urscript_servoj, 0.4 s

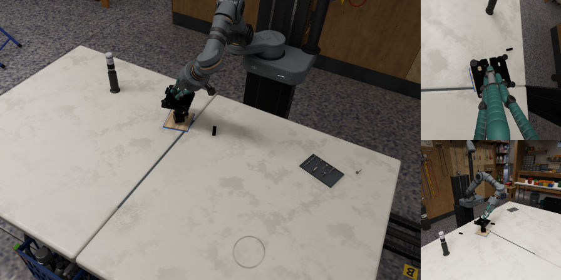R joints 45 -53 36 89 -61 93 36, 518 -219 175, -19 -58 -80, -60 -57 56, 19. Torso joints 681. Base. Camera 1529 415 1098, -64 -30 -71, -46 89 4
servoj([0.7831, -0.9326, 0.6209, 1.5459, -1.0661, 1.6169, 0.6337])
rq_move(218)
set_torso([0.681])
set_base([0.000, 0.000, 0.0000])

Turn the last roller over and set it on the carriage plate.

servoj([0.5264, -0.8039, 0.7924, 1.5461, -1.3473, 1.8474, 0.1976])
rq_move(255)
